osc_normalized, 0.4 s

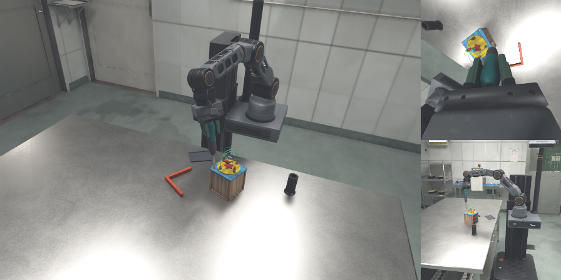R -22 -561 312, 27 -10 -96, -67 -73 -12, 30. Base. Camera 269 -1441 872, -27 80 -54, 94 35 5

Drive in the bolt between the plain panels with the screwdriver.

[0.382, -0.015, 0.049, -0.072, 0.159, 0.000, 1.00, 0.000, 0.000, 0.000]
